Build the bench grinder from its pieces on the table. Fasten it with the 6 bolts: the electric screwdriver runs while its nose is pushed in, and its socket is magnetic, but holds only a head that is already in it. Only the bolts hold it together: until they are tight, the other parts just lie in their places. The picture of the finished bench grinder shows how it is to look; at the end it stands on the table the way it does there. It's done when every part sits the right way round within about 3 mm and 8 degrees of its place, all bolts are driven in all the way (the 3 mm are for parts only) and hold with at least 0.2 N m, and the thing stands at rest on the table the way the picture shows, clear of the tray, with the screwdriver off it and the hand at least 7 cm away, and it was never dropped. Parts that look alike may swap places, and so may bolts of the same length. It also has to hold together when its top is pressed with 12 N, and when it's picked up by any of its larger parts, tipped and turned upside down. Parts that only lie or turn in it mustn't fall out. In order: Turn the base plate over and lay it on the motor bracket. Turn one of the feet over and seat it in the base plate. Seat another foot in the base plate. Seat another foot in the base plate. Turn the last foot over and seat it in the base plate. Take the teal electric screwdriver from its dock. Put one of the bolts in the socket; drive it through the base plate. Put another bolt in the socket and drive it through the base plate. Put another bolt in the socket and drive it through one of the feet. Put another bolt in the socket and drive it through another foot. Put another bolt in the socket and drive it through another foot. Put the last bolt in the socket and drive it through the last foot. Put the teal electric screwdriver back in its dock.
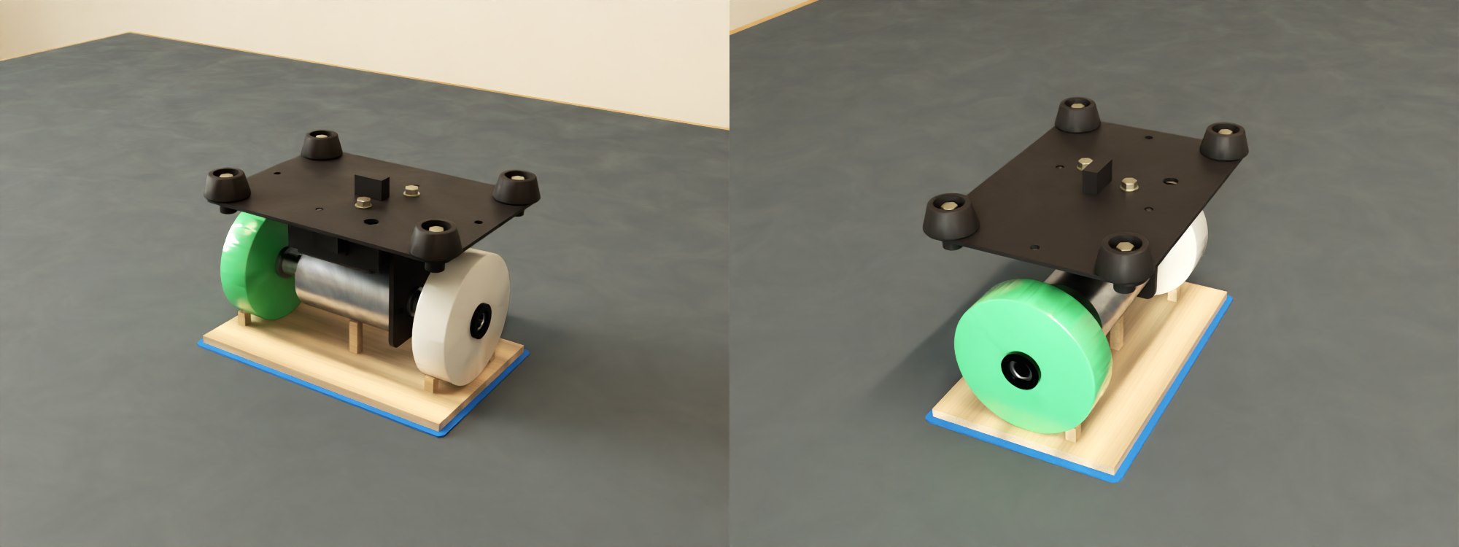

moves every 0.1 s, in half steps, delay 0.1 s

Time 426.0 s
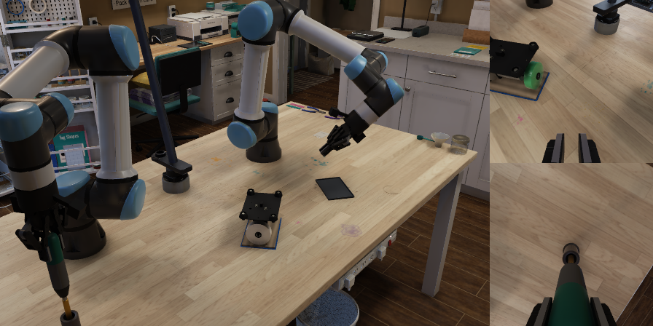C527 R400649445501600500474500403035 L563667602428569494492501600013

R500560500
R500548500
R500534500
R500522500
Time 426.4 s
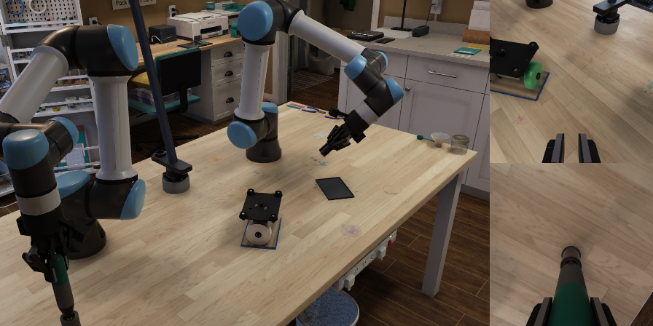C527 R400661445501600500474500403035 L563667602428569494492501600013

R500514502
R500508500
R500504500
R500502500
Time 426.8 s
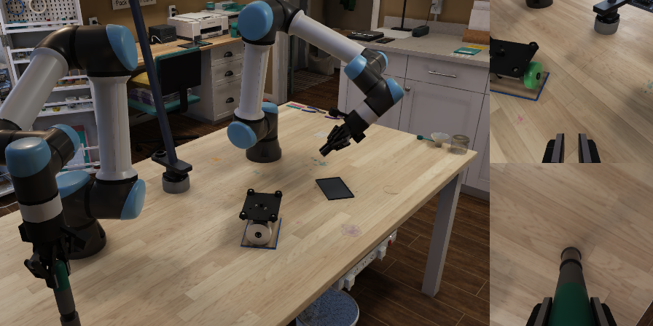C527 R400665445500600500474500403035 L563667602428569494492501600013

hold
hold
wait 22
R500502500500500500521
hold
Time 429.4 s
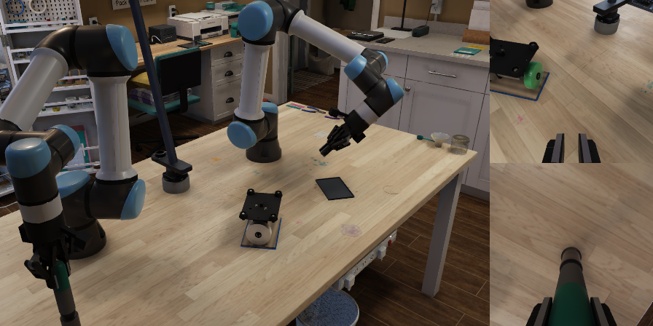C527 R400665445500600500474500403036 L563667602428569494492501600013

hold
hold
R500498500
R500488500
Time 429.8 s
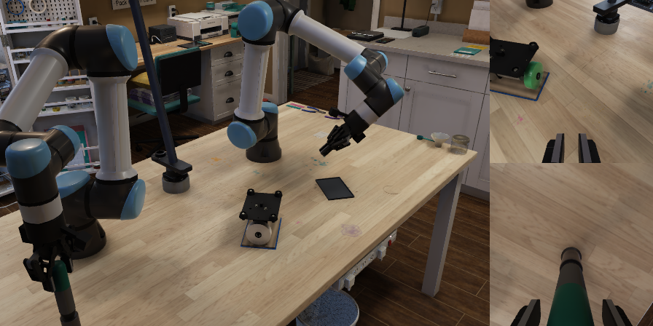C527 R400665445500600500474500403056 L563667602428569494492501600013

R500472500
R500452500
R500434500
R500430500
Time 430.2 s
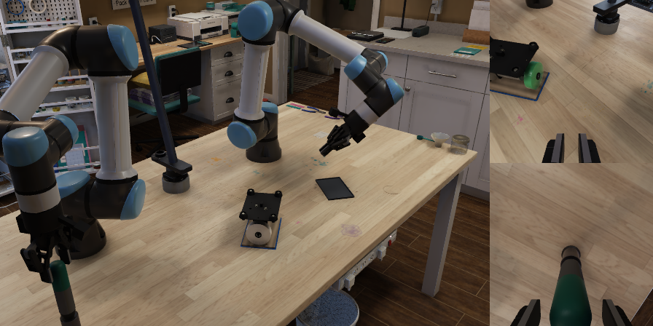C527 R400657445500600500474500403056 L563667602428569494492501600013

R500434500
R500452502
R500470500
R500486500
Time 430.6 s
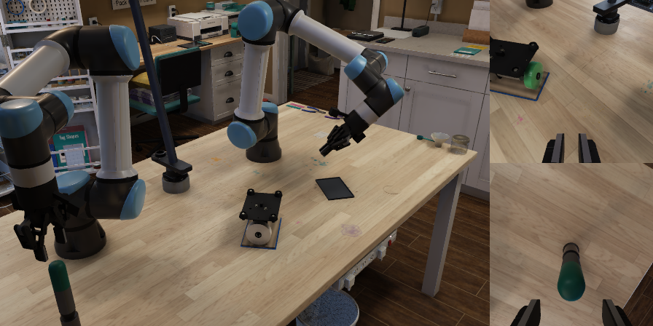C527 R400645445500600500474500403056 L563667602428569494492501600013

hold
hold
hold
hold
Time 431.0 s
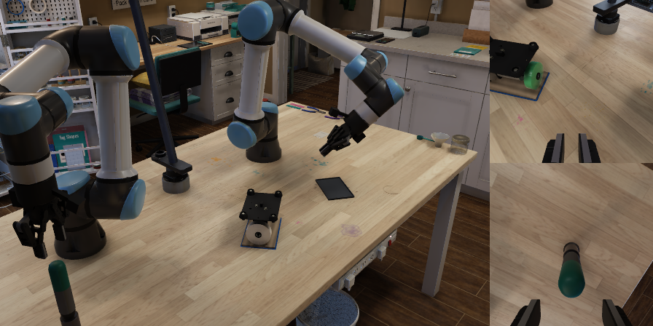C527 R400644445500600500474500403056 L563667602428569494492501600013

hold
hold
hold
hold
